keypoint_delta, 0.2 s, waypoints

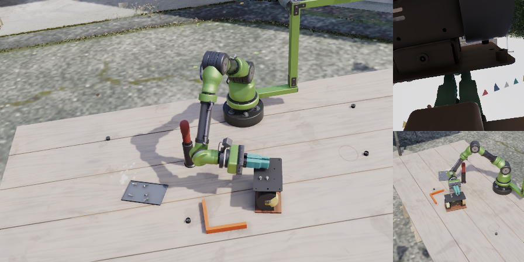R 114 1078 1104, 98 13 -13, 13 0 99, 8. Camera 1210, -7 64 77, 99 11 0

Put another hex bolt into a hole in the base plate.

R500501500501502508499502492
